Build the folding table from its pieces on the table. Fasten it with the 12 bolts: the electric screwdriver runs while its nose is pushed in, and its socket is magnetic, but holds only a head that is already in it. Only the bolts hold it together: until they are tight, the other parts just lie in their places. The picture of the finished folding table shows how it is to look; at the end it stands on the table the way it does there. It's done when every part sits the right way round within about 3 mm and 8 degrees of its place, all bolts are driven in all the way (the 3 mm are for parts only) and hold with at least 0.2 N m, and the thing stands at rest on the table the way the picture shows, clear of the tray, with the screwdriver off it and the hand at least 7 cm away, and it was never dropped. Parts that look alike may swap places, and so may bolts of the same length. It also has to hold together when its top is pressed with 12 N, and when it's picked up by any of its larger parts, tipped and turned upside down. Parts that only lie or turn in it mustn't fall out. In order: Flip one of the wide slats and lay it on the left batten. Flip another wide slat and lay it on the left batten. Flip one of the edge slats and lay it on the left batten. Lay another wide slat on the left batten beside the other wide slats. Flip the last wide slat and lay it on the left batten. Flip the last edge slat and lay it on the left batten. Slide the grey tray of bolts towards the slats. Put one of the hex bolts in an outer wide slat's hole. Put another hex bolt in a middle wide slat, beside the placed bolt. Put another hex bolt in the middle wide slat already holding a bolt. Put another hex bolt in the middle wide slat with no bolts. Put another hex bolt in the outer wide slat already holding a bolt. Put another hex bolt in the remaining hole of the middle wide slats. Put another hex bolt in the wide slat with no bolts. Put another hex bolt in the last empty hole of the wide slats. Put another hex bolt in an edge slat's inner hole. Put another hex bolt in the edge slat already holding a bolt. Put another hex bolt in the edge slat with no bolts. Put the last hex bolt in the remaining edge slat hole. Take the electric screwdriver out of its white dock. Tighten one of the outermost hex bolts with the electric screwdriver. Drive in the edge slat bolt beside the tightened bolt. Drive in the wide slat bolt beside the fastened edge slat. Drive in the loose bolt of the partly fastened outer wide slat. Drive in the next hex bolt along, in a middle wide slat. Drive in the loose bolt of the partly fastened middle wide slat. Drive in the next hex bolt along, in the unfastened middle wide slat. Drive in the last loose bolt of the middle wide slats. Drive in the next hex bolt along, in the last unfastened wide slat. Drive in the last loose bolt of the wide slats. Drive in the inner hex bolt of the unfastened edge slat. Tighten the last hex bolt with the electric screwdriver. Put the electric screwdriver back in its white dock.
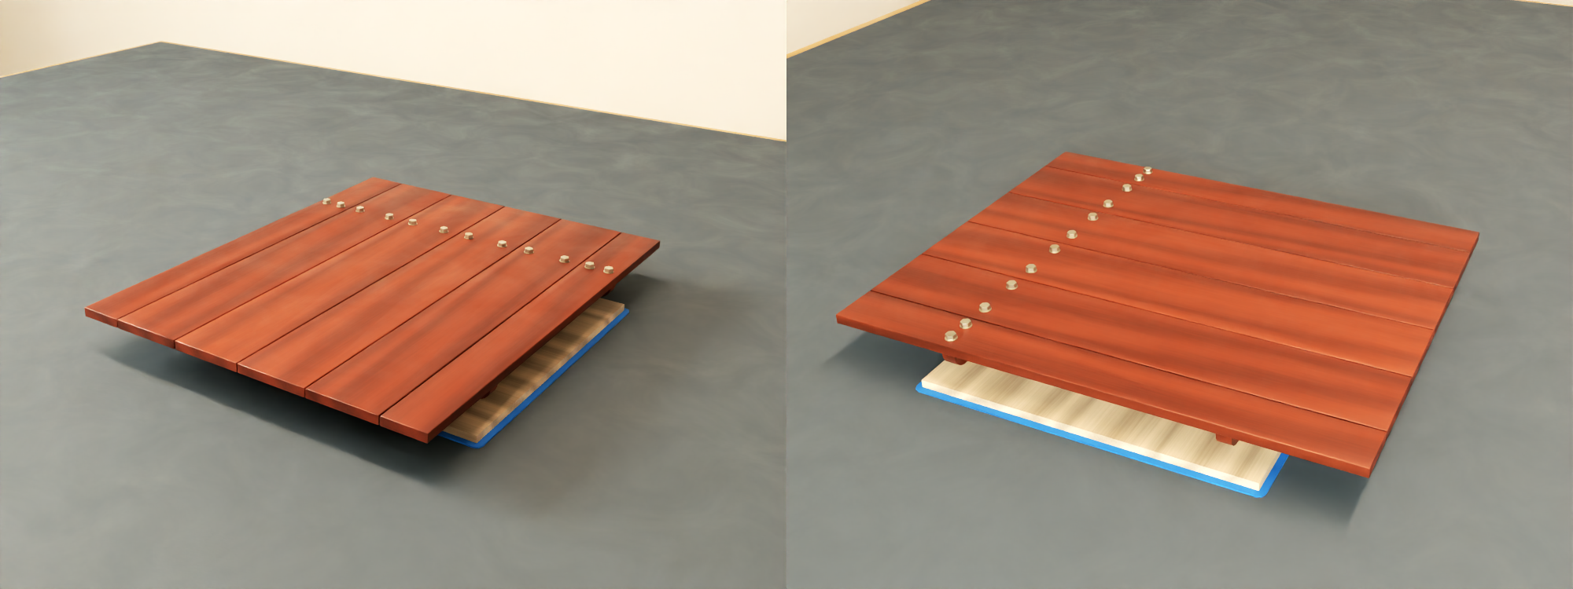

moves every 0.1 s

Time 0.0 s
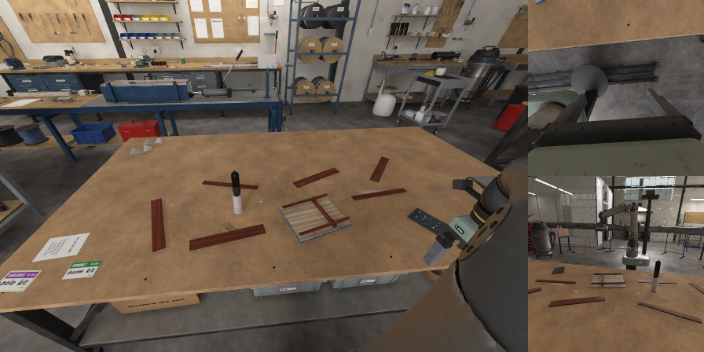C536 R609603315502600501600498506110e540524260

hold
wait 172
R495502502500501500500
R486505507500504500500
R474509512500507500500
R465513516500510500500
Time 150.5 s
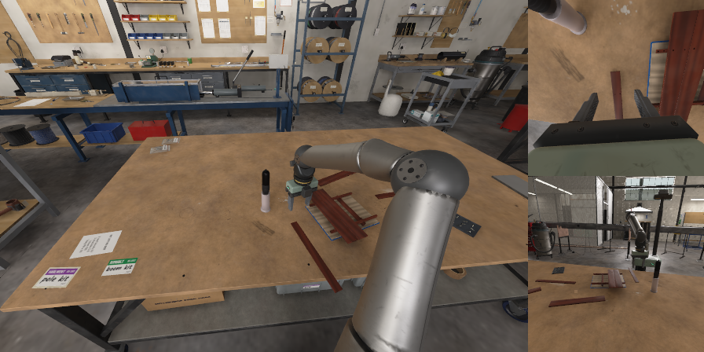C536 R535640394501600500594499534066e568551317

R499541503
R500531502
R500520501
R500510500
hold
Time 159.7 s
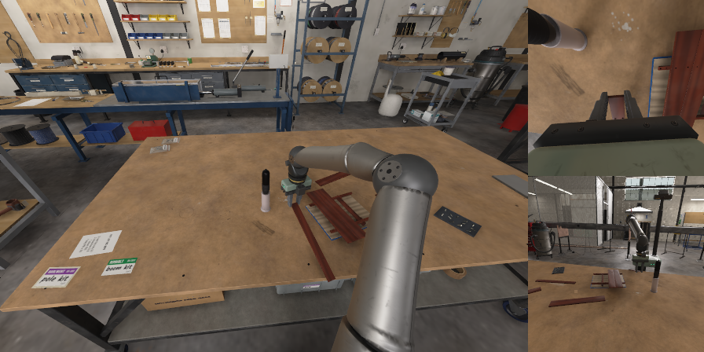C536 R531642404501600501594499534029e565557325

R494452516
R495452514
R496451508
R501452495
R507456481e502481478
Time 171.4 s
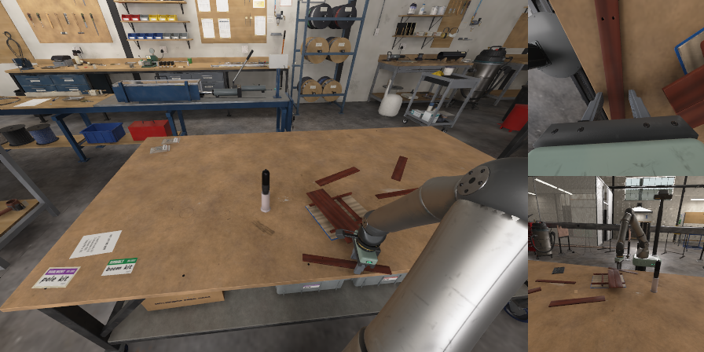C536 R582669348500600501520498598046e576541295

hold
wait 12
R500500500500500500493
hold
hold
R500500500500500500493
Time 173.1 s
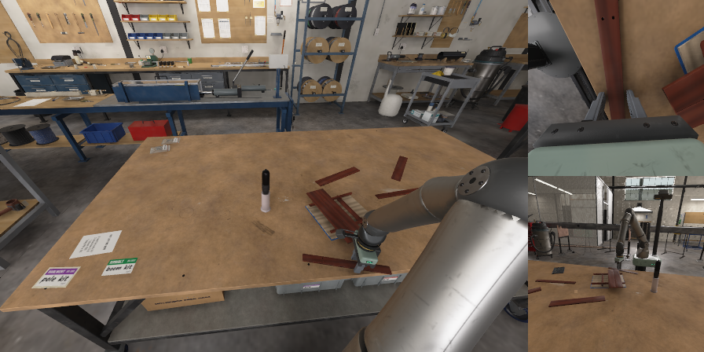C536 R582669348500600501520499598039e576541295

hold
R500500500500500500493
hold
R500500500500500500493
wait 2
R500496500
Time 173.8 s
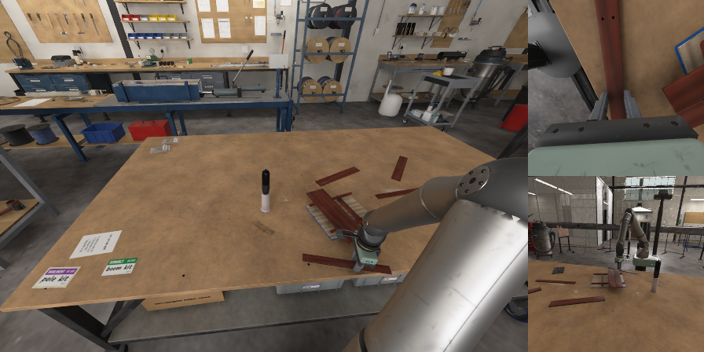C536 R582669348500600501520499598028e576541295

R499486500
R498475502500502500500
R497464507500505500500
R495460514500510500500
R491467525499516500500
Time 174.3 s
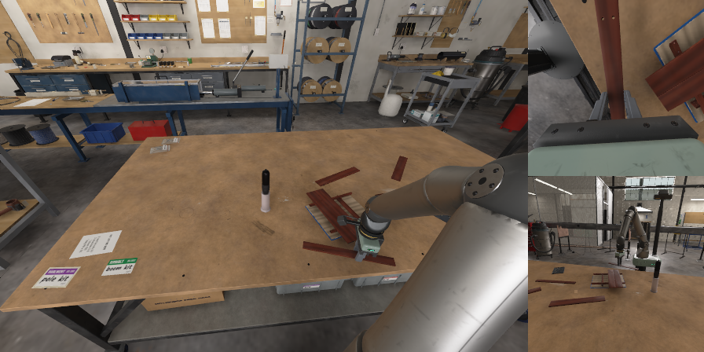C536 R580654351501600502528498596028e569535289

R487478535499522500500
R486489539500526500500
R486496540501527500500
R484500541500527500500
R483500541500528500500
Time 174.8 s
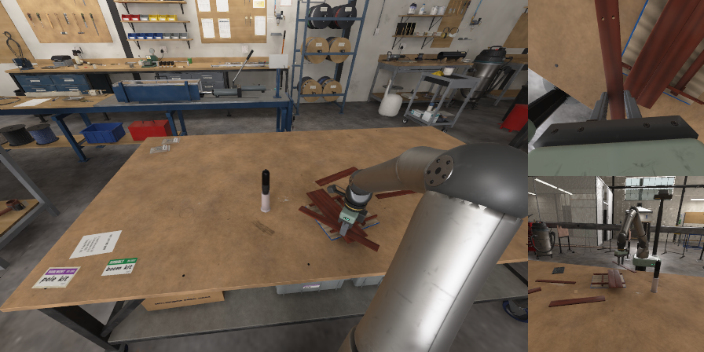C536 R573648373501600501569499572028e565539300

R484502541500528499500e496515529
R487506538500526499500
R489514534501522500500
R491520526501516500500
R496522514501509500500
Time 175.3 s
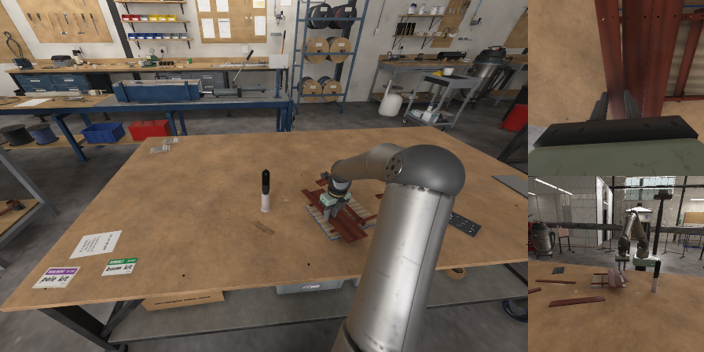C536 R566653392501600500594499535028e563548316

R499519505
R500512501
R500506500500500500500
R500503499
hold
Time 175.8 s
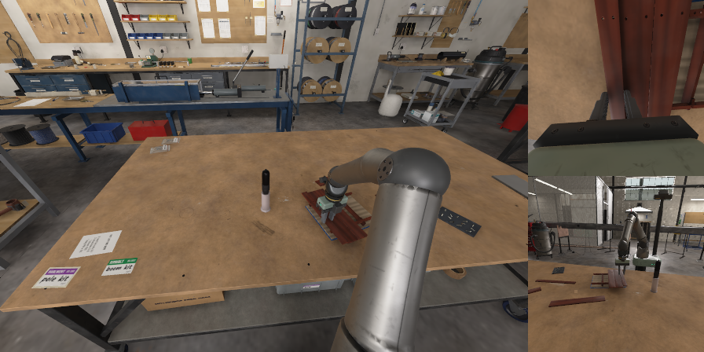C536 R566660394501600501595499533028e564551320

hold
hold
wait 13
R500501500
R500502500
R499503500
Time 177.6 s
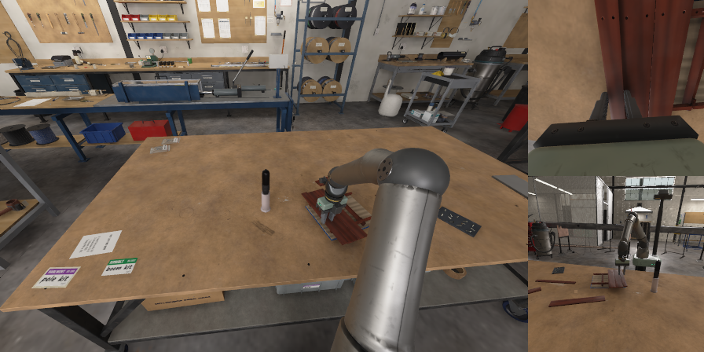C536 R566660393501600501594499533028e564551320

hold
R500502500500500500515
R500501500500500500511
hold
hold
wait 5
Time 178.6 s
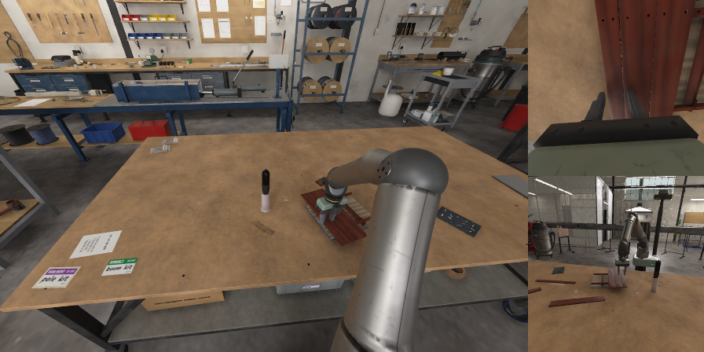C536 R566661394501600501594499533039e563551320

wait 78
R500500500
R500491500
R500480501
R501470510503500501500
R501466522506499502493
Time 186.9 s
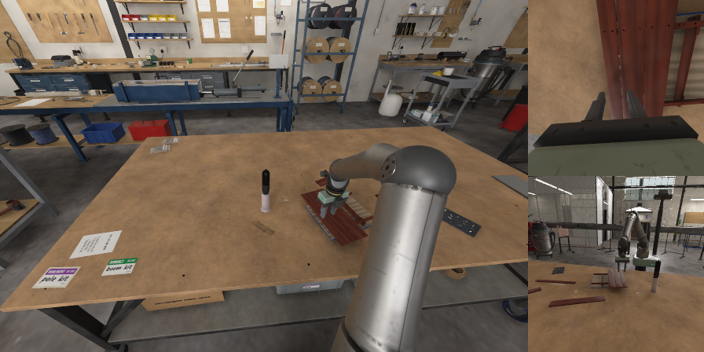C536 R566651396500600504594499533039e563549317

R502473534509498504500
R503485542511498505493
R504495546512498506500
R504498546513497506493
R503499547513497506500
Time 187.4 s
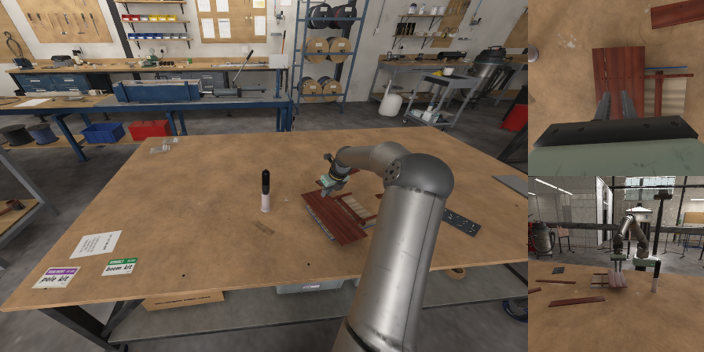C536 R568644419490596524593500537019e568555321

R503499547514498506493
R504500547514498506500
R505500547513498506496
R504500547513498506500
R504500545514498506500
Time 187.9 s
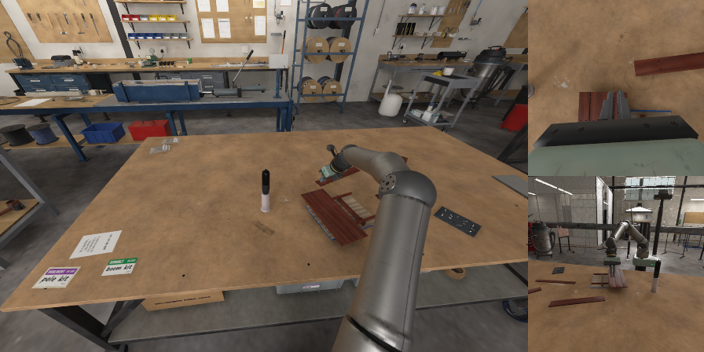C536 R571644443478586546591501541006e576570330

R504507543513498506500
R503517541511498506500
R501527533509498504500
R501532523507499503500
R500533514504500502500
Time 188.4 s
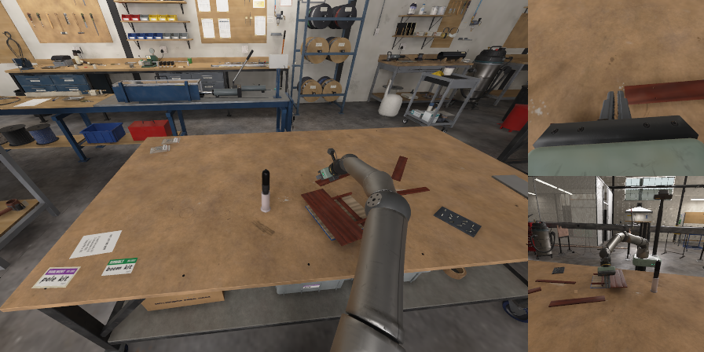C536 R573656460470575558590502544006e579593340

R501533507502500501500
R501527502
R501522499501500500500
R500514499
R500508500
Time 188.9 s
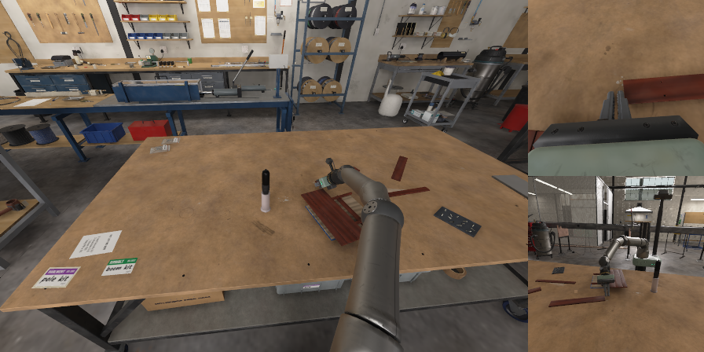C536 R573668461469574559589501545006e579602342

R500502500
hold
hold
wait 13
R504500500
R508500500
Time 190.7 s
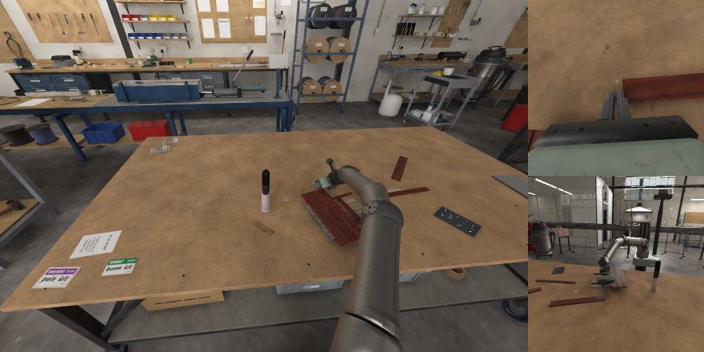C536 R574668461469574559589501545005e580603342

R513500500
R517501499
R521501498
R525501498
R524501498
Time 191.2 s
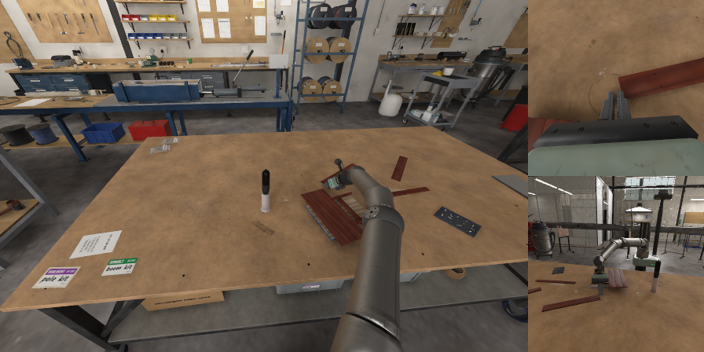C536 R585668460469574559589502545005e582608341

R521500498
R517500498
R511500499
R506500500
hold
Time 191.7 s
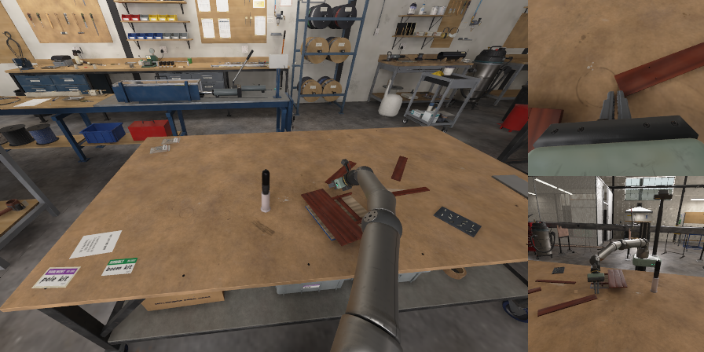C536 R592668459469574559589501545005e582612341

hold
hold
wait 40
R500495499
R500485499
R501474499
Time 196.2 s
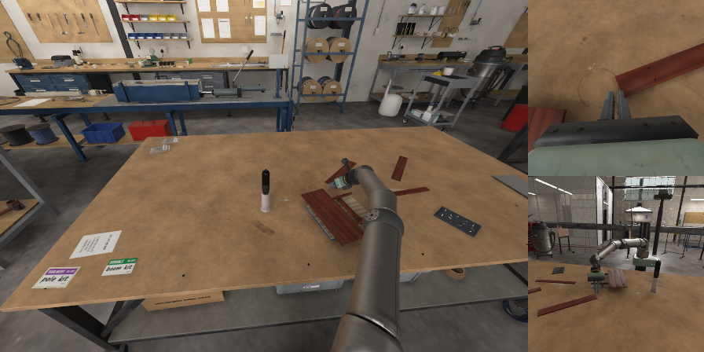C536 R591665459469574559589501545006e583610341

R501466500
R501467500
R500476500
R500486500
hold
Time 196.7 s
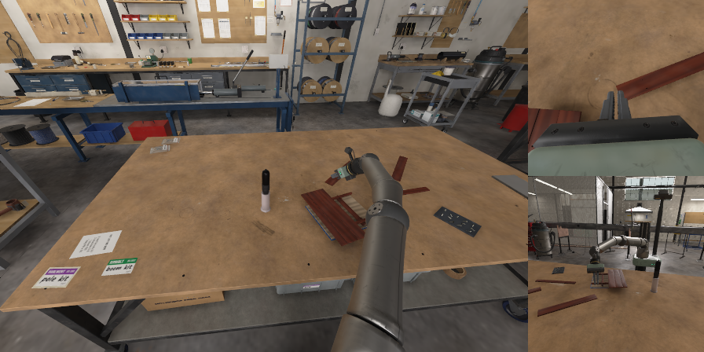C536 R592651459469574559589501545006e582602340

hold
hold
hold
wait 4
B500491500
B500477500
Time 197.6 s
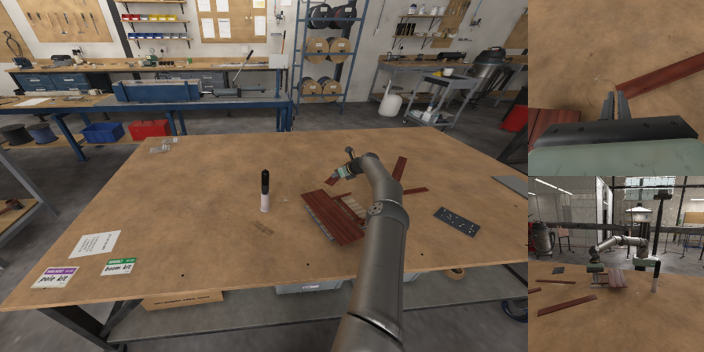C536 R592650459469574559589501545006e581602340

B500463500
B500458501
B500463501
B500477500
hold
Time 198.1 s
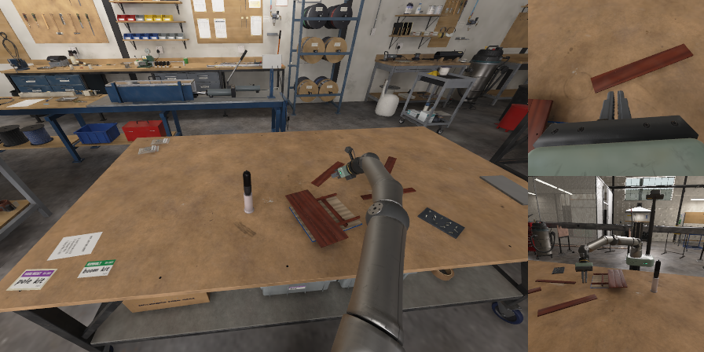C536 R592651459469574559589502545006e581602340

hold
hold
hold
hold
hold
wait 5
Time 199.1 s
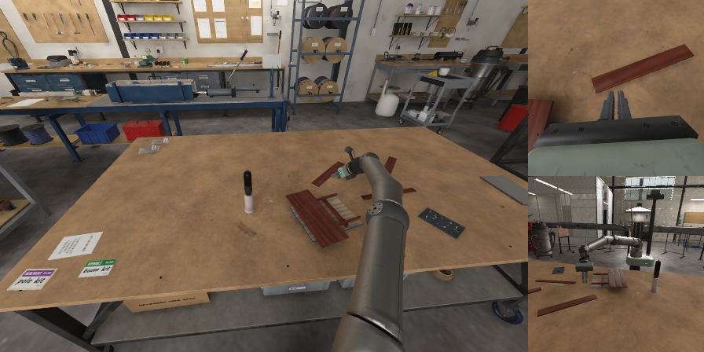C536 R592651459469574559589501545006e582602340

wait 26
R500498500
R499488501500502500500
R497480502500505500540
R493481504500514500540
R490487506500523500540
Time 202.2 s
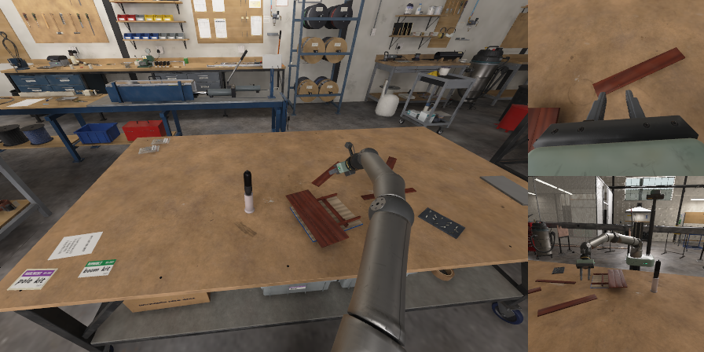C536 R590644460476574562594502535046e581594338

R489492506500526499519
R490498506499526499500
R489501506499527500500
R489501505500527500500
R489501506500527499500
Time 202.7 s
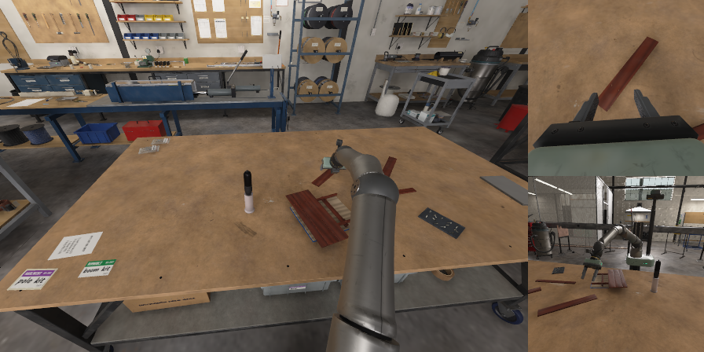C536 R583643463508575566599502485065e563578340

R490502506500527499500
R488505506500527499500
R489508506500527499500
R489516506500524499500
R490524504500519499500
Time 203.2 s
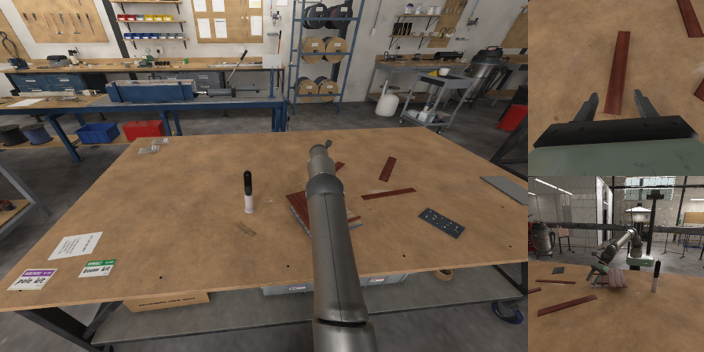C536 R578645466536574556583502444065e538587349

R492528502500514499500
R494530501500509500500
R497530500500505500500
R499527500500503500500
R498523500
